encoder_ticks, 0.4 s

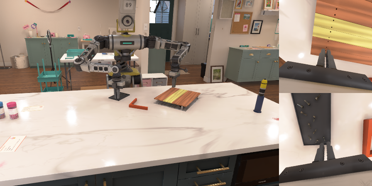R joints 56 35 -74 102 -117 91 -83, 412 -130 29, 0 0 -100, 56 83 0, 9. L joints 66 75 -83 115 -103 78 -95, 365 330 72, 1 0 -100, 69 -73 1, 6. Torso joints 386. Base. Camera 1789 -300 559, -91 22 -34, 23 97 2
2687,2449,1204,3205,714,3081,1099,9,2803,2896,1106,3361,881,2939,967,6,386,0,0,2048

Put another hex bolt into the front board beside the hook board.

2667,2444,1204,3221,690,3083,1202,10,2799,2885,1104,3350,877,2935,968,0,386,0,0,2048
